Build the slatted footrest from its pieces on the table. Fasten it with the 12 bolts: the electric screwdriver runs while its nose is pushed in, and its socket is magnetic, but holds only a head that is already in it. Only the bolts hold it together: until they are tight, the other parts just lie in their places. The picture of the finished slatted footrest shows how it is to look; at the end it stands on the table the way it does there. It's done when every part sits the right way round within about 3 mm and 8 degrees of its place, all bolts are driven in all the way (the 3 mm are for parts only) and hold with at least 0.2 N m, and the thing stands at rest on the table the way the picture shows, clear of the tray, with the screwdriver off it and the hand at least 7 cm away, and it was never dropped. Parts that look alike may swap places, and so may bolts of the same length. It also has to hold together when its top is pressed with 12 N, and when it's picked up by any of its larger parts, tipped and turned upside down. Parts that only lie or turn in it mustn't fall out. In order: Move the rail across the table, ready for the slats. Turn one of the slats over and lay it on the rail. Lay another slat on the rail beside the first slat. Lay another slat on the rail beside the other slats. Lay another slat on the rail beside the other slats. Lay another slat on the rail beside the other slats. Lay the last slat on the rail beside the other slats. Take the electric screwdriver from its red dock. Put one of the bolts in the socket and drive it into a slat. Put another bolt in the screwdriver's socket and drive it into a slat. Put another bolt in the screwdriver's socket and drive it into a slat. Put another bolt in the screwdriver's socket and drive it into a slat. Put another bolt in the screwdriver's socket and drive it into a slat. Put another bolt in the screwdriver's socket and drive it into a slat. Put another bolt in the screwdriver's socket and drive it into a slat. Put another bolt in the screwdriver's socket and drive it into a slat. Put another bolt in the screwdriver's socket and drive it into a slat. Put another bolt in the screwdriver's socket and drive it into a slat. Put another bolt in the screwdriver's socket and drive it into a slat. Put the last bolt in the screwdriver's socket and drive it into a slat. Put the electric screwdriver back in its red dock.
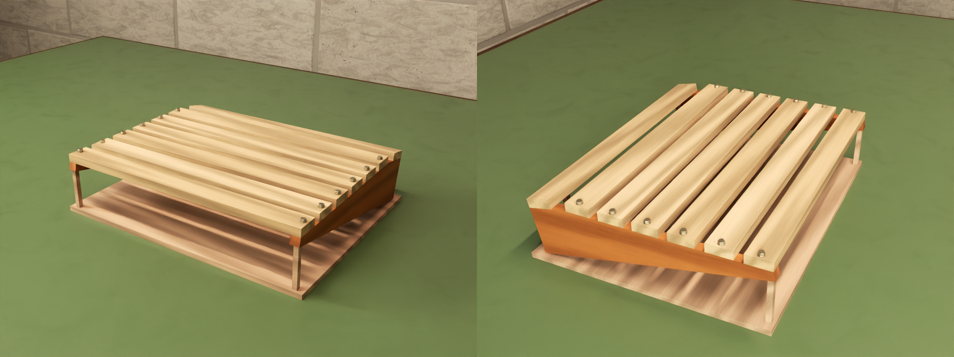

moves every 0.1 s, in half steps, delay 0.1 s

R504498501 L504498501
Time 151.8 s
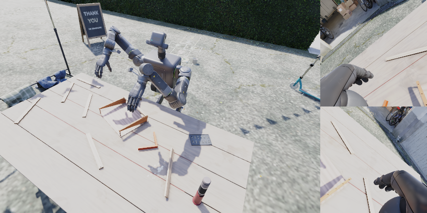C541 R399668537498600499448499415096t515488623i521606624m504606625r487607622l472604602e401622637 L468667444500600498553501585096t515512623i521394624m504394625r487393622l472396602e536673468

hold
hold
L502498500
hold
hold
hold
R502496500
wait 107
L504496501
R503486503e501490502 L503486503
R505470503500500502500e505472505 L505468503498500501500
R505450505498500501500e507448506 L505448505e495460519
R505440503e507430504 L505440503e492452525
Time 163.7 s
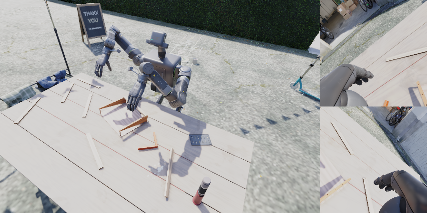C541 R400665537498600499448498415096t515488623i521606624m504606625r487607622l472604602e402617638 L468662444500600497553502585096t515512623i521394624m504394625r487393622l472396602e536668469

R503436503e508420502 L503436503e491444529
R502438500e504416499 L502438499e495440528
R500438498e502418499 L500440498e495442530
R500446498e497426497 L500448498e493450529
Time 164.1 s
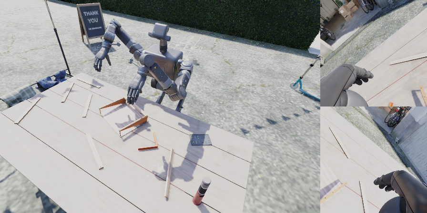C541 R400653538498600498448498415096t515488623i521606624m504606625r487607622l472604602e404606638 L468651445500600497553502585096t515512623i521394624m504394625r487393622l472396602e535659473

R502458499500500500500e491438496 L502460499502500500500e493462527
R502474499e489456495 L502476499e492480523
R502490499500500500500 L502494499
hold
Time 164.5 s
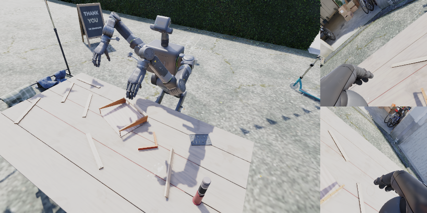C541 R400645537498600499448498415096t515488623i521606624m504606625r487607622l472604602e404594638 L468643444500600498553502585096t515512623i521394624m504394625r487393622l472396602e533651477

R502500500
hold
hold
hold
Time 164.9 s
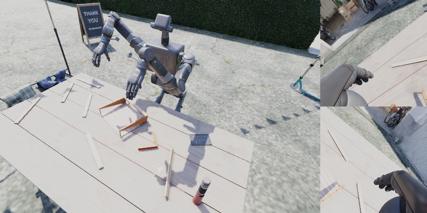C541 R399645537498600499448498415096t515488623i521606624m504606625r487607622l472604602e404594638 L468643444500600498553502585096t515512623i521394624m504394625r487393622l472396602e533652477

hold
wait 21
L507500498498500500500
L515506491496498501500
L525514482493498502500e537510491
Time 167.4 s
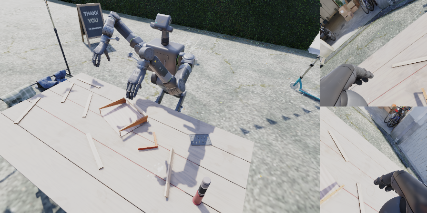C541 R399645537498600499448498415096t515488623i521606624m504606625r487607622l472604602e404594638 L468644443500600497553503585096t515512623i521394624m504394625r487393622l472396602e534653477

L535524474491496504500e564512485
L546536472489498503500e583512482
L553552476489498503500e597518485
L560562484491500502500e608516490
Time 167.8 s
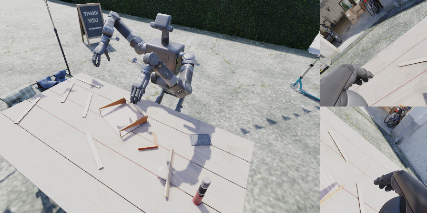C541 R399645537498600499448498415096t515488623i521606624m504606625r487607622l472604602e404594638 L476651438498599489551510586096t515512623i521394624m504394625r487393622l472396602e549656474

L564572493496502501500e614512496
L567582502500504498500e617510503
L569588513507502498500e613506510
L568586523509502498500e605502516
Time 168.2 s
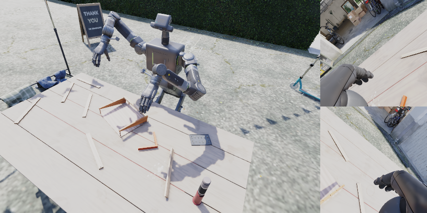C541 R399645537498600499448498415096t515488623i521606624m504606625r487607622l472604602e404594638 L489667438499599489552510585096t515512623i521394624m504394625r487393622l472396602e572658474

L563580528511502499500e594500521
L554566530513502499500e575498521
L543550525511500499500
L529534517509500498500e534498511
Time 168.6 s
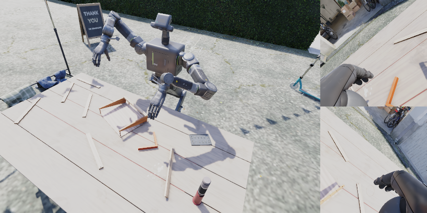C541 R400645537498600499448498415096t515488623i521606624m504606625r487607622l472604602e404594638 L499681443499600495553504585096t515512623i521394624m504394625r487393622l472396602e586658477

L512514509
L503502503
hold
hold
hold
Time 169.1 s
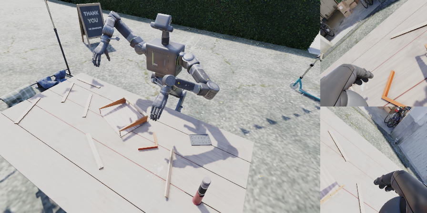C541 R400645537498600499448498415096t515488623i521606624m504606625r487607622l472604602e404594638 L502684445500600498553502585096t515512623i521394624m504394625r487393622l472396602e590657479

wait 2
R500498502
R493498504500502500500
R481500512498506500500
R466502520495512497500
R453508530493516496500
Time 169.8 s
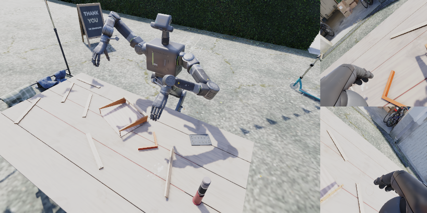C541 R397645539498600498446498416096t515488623i521606624m504606625r487607622l472604602e403597640 L502684445500600498553502585096t515512623i521394624m504394625r487393622l472396602e590657479

R442514535493518494500
R437522538491520494500
R437534538492520492500
R442548533493520488500e476592531
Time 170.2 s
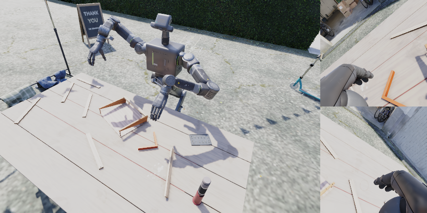C541 R387648544502600493437496423096t515488623i521606624m504606625r487607622l472604602e400606646 L502684445500600498553502585096t515512623i521394624m504394625r487393622l472396602e590657479

R449560524495518486500e473602518
R459570508495514486500e470608503
R473580491497510487500e468610486
R493582471499504487500
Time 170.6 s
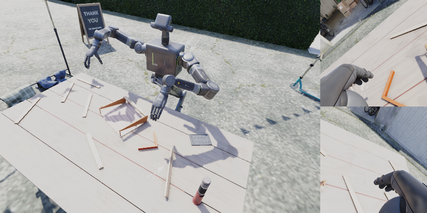C541 R377660549510599487427499431096t515488623i521606624m504606625r487607622l472604602e395626650 L502684445500600498553502585096t515512623i521394624m504394625r487393622l472396602e590658479

R510580451502498490500e467604444
R525576432504494493500e468602424
R540562415505488497500e470588408
R552550408506484501500e474566399
